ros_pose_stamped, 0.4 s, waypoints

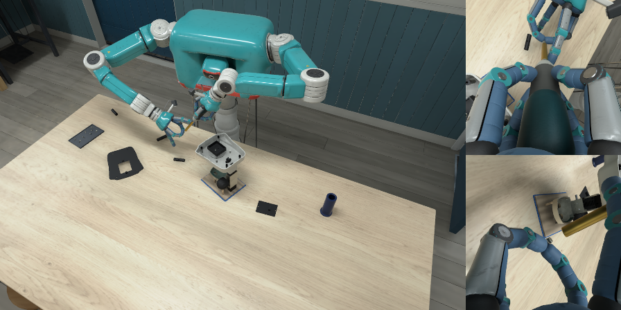R 369 -70 156, 0 82 -57, 98 12 17, 0, tips 0 -4 111, 75 0 122, 0 6 111, -85 0 118. L 368 19 287, 1 -57 -82, -34 -77 53, 23, tips 0 20 123, 17 0 123, 0 -16 123, -18 0 123. Base. Camera 1230 432 1079, -64 -21 -74, -30 96 -1
right_pose: {position: {x: 0.3689, y: -0.0701, z: 0.1563}, orientation: {x: -0.560, y: -0.688, z: -0.359, w: 0.292}}
right_gripper: {position: 0.0000}
right_thumb: {thumb_x: 0.0000, thumb_y: -0.0044, thumb_z: 0.1107}
right_index: {index_x: 0.0750, index_y: 0.0000, index_z: 0.1217}
right_middle: {middle_x: 0.0000, middle_y: 0.0060, middle_z: 0.1108}
right_ring: {ring_x: -0.0846, ring_y: 0.0000, ring_z: 0.1178}
left_pose: {position: {x: 0.3683, y: 0.0186, z: 0.2868}, orientation: {x: 0.940, y: -0.163, z: 0.055, w: 0.293}}
left_gripper: {position: 0.0225}
left_thumb: {thumb_x: 0.0000, thumb_y: 0.0201, thumb_z: 0.1225}
left_index: {index_x: 0.0174, index_y: 0.0000, index_z: 0.1227}
left_middle: {middle_x: 0.0000, middle_y: -0.0158, middle_z: 0.1227}
left_ring: {ring_x: -0.0181, ring_y: 0.0000, ring_z: 0.1229}
base: {forward: 0.0000, left: 0.0000, turn_left: 0.000}

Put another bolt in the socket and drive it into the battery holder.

right_pose: {position: {x: 0.3688, y: -0.0701, z: 0.1564}, orientation: {x: -0.560, y: -0.688, z: -0.359, w: 0.292}}
right_thumb: {thumb_x: 0.0000, thumb_y: 0.0085, thumb_z: 0.0987}
right_index: {index_x: 0.0751, index_y: 0.0000, index_z: 0.1216}
right_middle: {middle_x: 0.0000, middle_y: -0.0150, middle_z: 0.0898}
right_ring: {ring_x: -0.0851, ring_y: 0.0000, ring_z: 0.1171}
left_pose: {position: {x: 0.3700, y: 0.0134, z: 0.2818}, orientation: {x: 0.940, y: -0.163, z: 0.054, w: 0.294}}
left_gripper: {position: 0.0077}
left_thumb: {thumb_x: 0.0020, thumb_y: -0.0019, thumb_z: 0.1105}
left_index: {index_x: -0.0146, index_y: -0.0010, index_z: 0.1007}
left_middle: {middle_x: 0.0090, middle_y: 0.0172, middle_z: 0.0977}
left_ring: {ring_x: 0.0109, ring_y: -0.0010, ring_z: 0.1039}
